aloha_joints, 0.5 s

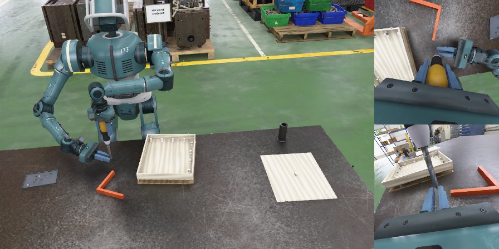R joints 23 36 -49 88 -61 36 -86, 465 -44 60, 27 93 -26, 96 -28 0, 10. L joints 87 7 -84 80 -95 95 48, 468 -31 212, 0 0 -100, -42 -91 0, 36. Torso joints 398. Base. Camera 1708 281 1035, -84 4 -55, 7 100 -4
[1.511, 0.126, -1.466, 1.402, -1.652, 1.656, 0.835, 0.33, 0.403, 0.631, -0.847, 1.540, -1.065, 0.634, -1.497, 0.09, 0.398, 0.000, 0.000, 0.000]

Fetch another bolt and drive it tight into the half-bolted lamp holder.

[1.513, 0.127, -1.464, 1.403, -1.646, 1.660, 0.834, 0.00, 0.401, 0.631, -0.842, 1.540, -1.060, 0.635, -1.503, 0.09, 0.398, 0.000, 0.000, 0.000]
